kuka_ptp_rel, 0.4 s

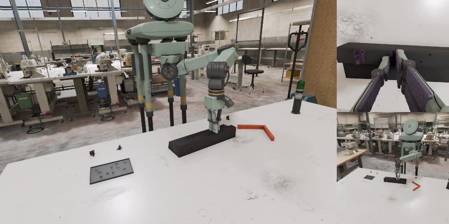R joints -45 106 96 97 74 83 -59, 750 -35 73, 0 1 -100, 14 -99 -1, 11. Torso joints 602. Base. Camera 1373 -503 429, -87 35 -34, 39 92 -6

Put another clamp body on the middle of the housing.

PTP_REL {A1 -0.14, A2 0.22, A3 -0.25, A4 0.07, A5 -0.25, A6 0.22, A7 0.03}
GRIP(22.1)
